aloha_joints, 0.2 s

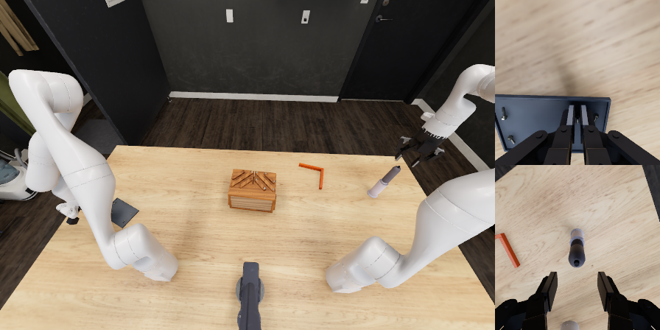R joints -47 24 -18 85 8 73 -2, 439 -593 1029, 0 0 -100, -50 -87 0, 50. L joints -33 44 44 119 -56 41 -42, 260 665 789, 7 -3 -100, 38 93 0, 6. Camera -84 4 1581, 64 4 -77, 6 -100 0
[-0.569, 0.765, 0.768, 2.077, -0.975, 0.718, -0.741, 0.07, -0.824, 0.419, -0.319, 1.475, 0.133, 1.270, -0.031, 0.58]

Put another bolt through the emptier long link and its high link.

[-0.539, 0.740, 0.798, 2.074, -0.932, 0.742, -0.780, 0.06, -0.824, 0.419, -0.319, 1.475, 0.133, 1.270, -0.031, 0.58]
